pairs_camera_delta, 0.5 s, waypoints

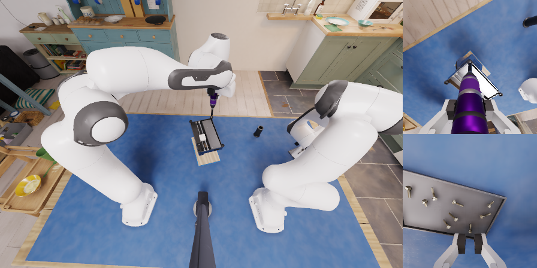R 652 116 958, -2 54 84, -79 50 -35, 12. L 66 -206 757, -1 54 84, 89 39 -24, 37. Camera 901, 0 -55 -83

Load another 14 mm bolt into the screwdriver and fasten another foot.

R: position x=+0 y=+5 z=+8 rotation rx=-0.5 ry=+1.5 rz=-0.4 | L: position x=+0 y=-1 z=-1 rotation rx=-0.1 ry=+0.0 rz=+0.0 grip=-37
